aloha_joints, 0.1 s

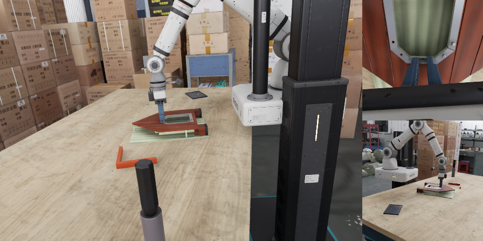R joints -90 44 105 0 32 170, 61 528 58, 0 0 -100, -98 -18 0, 14. Torso joints 503. Base. Camera -1004 390 427, 94 5 -34, 2 -100 -8
[-1.571, 0.760, 1.828, -0.002, 0.552, 2.963, 0.13, 0.503, 0.000, 0.000, 0.000]

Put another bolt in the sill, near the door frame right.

[-1.571, 0.755, 1.829, -0.003, 0.557, 2.963, 0.19, 0.503, 0.000, 0.000, 0.000]
